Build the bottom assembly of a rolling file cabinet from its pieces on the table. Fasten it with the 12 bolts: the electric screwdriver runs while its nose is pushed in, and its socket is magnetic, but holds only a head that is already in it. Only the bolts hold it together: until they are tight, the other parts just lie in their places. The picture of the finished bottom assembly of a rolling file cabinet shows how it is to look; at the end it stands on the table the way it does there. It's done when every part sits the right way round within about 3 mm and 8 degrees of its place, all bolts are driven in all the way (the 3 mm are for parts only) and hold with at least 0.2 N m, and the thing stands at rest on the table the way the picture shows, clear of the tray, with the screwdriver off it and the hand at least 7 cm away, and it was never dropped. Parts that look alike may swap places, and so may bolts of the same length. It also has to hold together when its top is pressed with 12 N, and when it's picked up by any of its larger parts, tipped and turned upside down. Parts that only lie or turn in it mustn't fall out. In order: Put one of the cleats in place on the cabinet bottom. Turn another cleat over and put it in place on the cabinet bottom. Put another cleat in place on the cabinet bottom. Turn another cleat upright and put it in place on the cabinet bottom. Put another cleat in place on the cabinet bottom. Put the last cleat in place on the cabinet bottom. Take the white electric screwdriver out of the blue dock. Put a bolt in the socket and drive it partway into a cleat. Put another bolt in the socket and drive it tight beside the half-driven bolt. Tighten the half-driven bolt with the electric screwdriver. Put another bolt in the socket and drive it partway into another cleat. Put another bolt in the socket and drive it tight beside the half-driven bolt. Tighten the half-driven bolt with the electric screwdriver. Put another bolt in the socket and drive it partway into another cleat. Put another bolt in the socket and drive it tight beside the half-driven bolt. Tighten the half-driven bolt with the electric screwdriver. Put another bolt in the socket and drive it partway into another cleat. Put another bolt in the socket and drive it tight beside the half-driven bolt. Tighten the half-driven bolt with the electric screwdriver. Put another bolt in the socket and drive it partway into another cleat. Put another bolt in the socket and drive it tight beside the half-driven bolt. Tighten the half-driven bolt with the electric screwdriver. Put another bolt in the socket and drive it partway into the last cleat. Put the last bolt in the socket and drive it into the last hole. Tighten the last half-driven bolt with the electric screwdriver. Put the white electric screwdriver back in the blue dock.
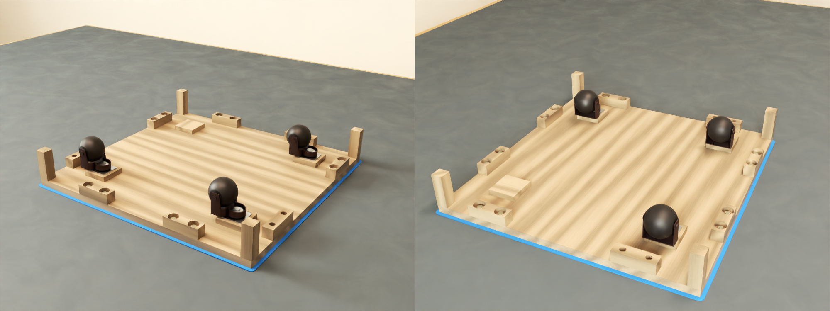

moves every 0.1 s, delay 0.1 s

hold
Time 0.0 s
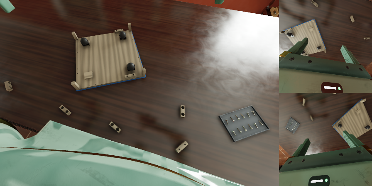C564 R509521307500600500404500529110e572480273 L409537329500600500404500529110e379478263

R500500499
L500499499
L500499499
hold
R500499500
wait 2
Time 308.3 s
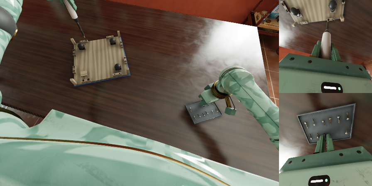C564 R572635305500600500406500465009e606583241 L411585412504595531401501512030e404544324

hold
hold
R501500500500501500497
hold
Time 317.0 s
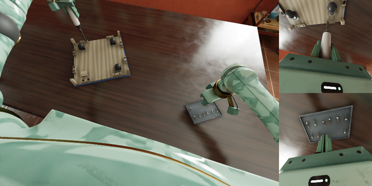C564 R572632305500600500406500465003e607582241 L411594412504595531401501512030e404548322

hold
L499498500
L498498498
L499498497
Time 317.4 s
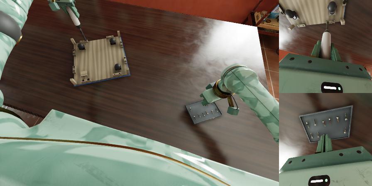C564 R572632305500600500406500465003e607582241 L410594412505595531401501512030e405547323

L500498497
L501499497
L502499499
L502499501
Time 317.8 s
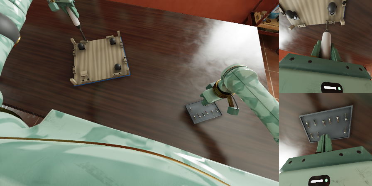C564 R572632305500600500406500465003e607582241 L411594411505595531401501512030e403548322

L501499502
L500498502
L499498501
L497498500
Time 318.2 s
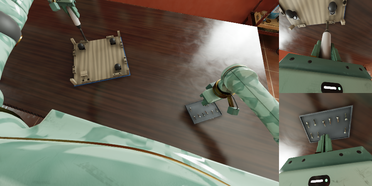C564 R572632305500600500406500465003e607582242 L411594412504595531401501512030e405547323

L498499499
L500499498
hold
L500500498
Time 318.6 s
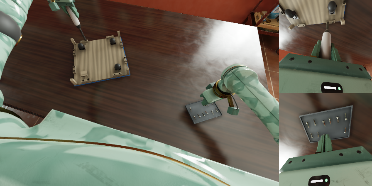C564 R572632305500600500406500465003e607582242 L410594412504595531401501512030e404547323

hold
hold
hold
hold
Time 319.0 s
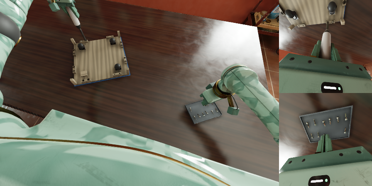C564 R572632305500600500406500465003e607582242 L411594412504595531401501512030e404548323

hold
hold
hold
hold
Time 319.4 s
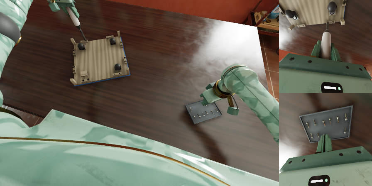C564 R572632305500600500406500465003e607582242 L411595412505595531401501512030e404548323

hold
L500498500
L499497500
L500496500
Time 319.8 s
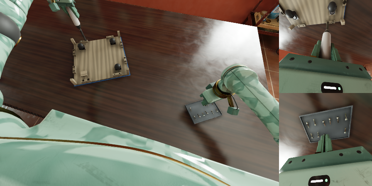C564 R572632305500600500406500465003e607582242 L410595412505595531401501512030e404548323

hold
L500496499
hold
L500498500
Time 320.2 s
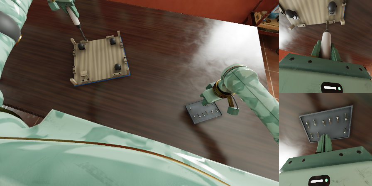C564 R572632305500600500406500465003e607582242 L411594412504595531401501512030e404547323

L500499500
L500500499
hold
L499499498
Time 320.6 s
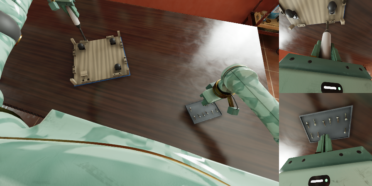C564 R572632305500600500406500465003e607582241 L411594412504595531401501512030e404547323

hold
L500499498
L502499499
L502499500
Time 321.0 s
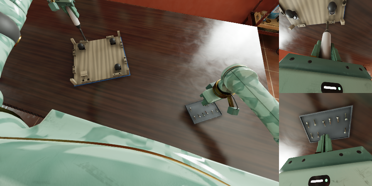C564 R572632305500600500406500465003e607582241 L410594412505595531401501512030e404548322

L502498501
L500498501
L499498501
L497498500
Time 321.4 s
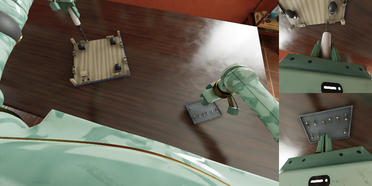C564 R572632305500600500406500465003e607582241 L411594412504595531401500512030e405547323

L497499499
L498499497
L499499496
L501499496
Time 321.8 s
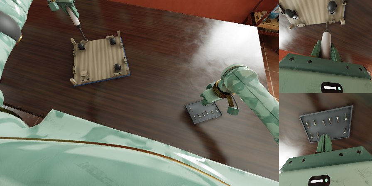C564 R572632305500600500406500465003e607582241 L410594412505595531401501512030e404547323

L501500498
L500500500
L500499501
hold
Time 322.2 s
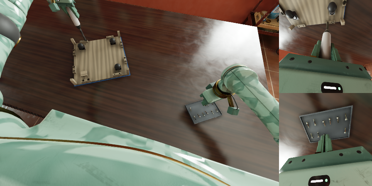C564 R572632305500600500406500465003e607582242 L410595412505595531401501512030e404548322

L500499500
hold
hold
hold
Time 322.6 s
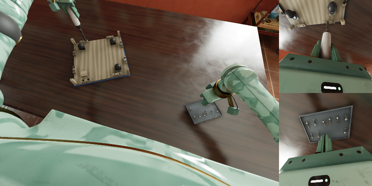C564 R572632305500600500406500465003e607582242 L411595412505595531401501512030e404548323

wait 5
L500501499
L500503499
L499504499
L499504499
L500504499
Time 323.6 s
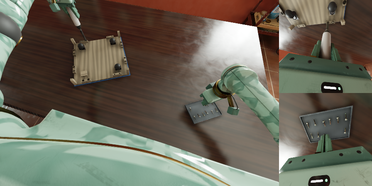C564 R572632305500600500406500465003e607582242 L411595412505595531401501512030e404548323

L500504499
L500504499
hold
hold
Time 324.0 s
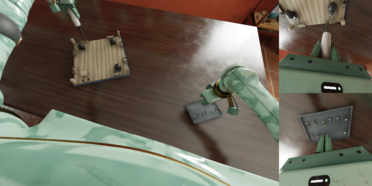C564 R572632305500600500406500465003e607582242 L411595412504595532401501512030e404548323

hold
hold
L499504499
hold
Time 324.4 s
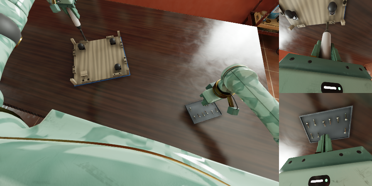C564 R572632305500600500406500465003e607582242 L411595412504595532401500512030e404548323

hold
L500503499
hold
hold
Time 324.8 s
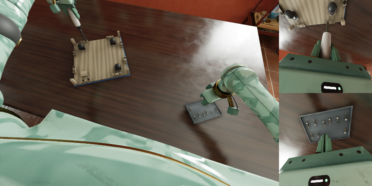C564 R572632305500600500406500465003e607582242 L411595412504595532401501512030e404549322

hold
hold
L500503499
hold
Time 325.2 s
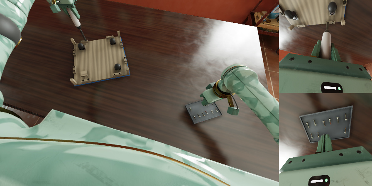C564 R572632305500600500406500465003e607582242 L411596412504595532401501512030e403549322

L500504499
hold
L499504500
hold
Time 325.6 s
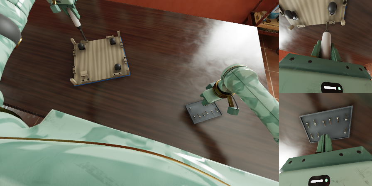C564 R572632305500600500406500465003e607582242 L411596412504595532401500512030e404549322

hold
L500503499
hold
L500504498
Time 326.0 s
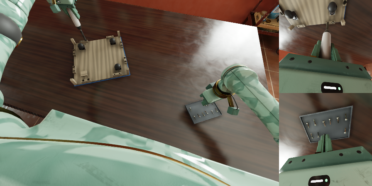C564 R572632305500600500406500465003e607582242 L411596412504595531401501512030e404549323

hold
L500503499
hold
L500504499
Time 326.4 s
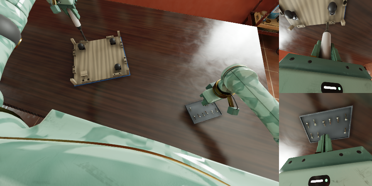C564 R572632305500600500406500465003e607582242 L411596412504595532401500512030e403549322

hold
hold
hold
hold
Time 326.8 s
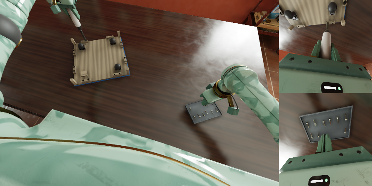C564 R572632305500600500406500465003e607582242 L411596412504595532401500512030e404549322

hold
hold
hold
hold
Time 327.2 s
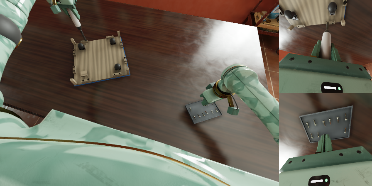C564 R572632305500600500406500465003e607582242 L411596412504595532401500512030e403549322

hold
hold
L500504498
hold
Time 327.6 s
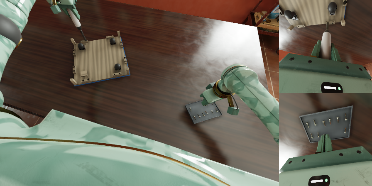C564 R572632305500600500406500465003e607582242 L411596412504595532401500512030e404549322

hold
L499503499
hold
hold
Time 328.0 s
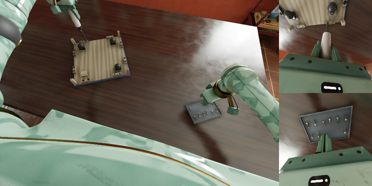C564 R572632305500600500406500465003e607582242 L411596412504595532401500512030e403549322

L500504499
hold
L499504499
hold
